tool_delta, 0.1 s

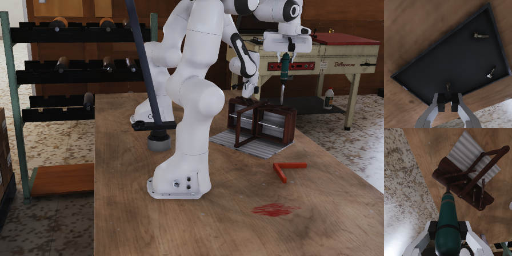R 410 305 1717, 0 100 0, -100 0 4, 30. L 353 646 2282, 0 100 0, 38 0 92, 9. Camera 674, 1 34 94, 100 -3 0

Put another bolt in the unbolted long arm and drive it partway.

R500500506500500500470 L500500504500500500510
